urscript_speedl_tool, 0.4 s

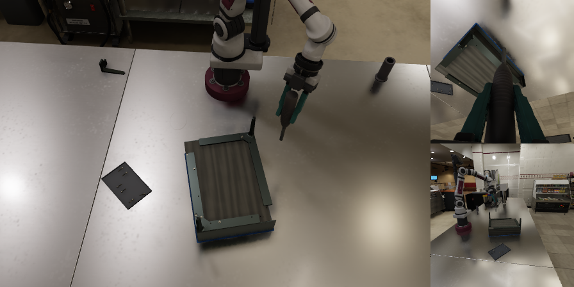R 193 830 625, -23 92 -32, 81 0 -59, 32. Camera 1108, 0 84 54, 100 0 0

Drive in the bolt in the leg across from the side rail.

speedl(in_tool([-0.045, -0.208, 0.048, 0.21, -0.03, 0.51]), a=5)
rq_move(255)
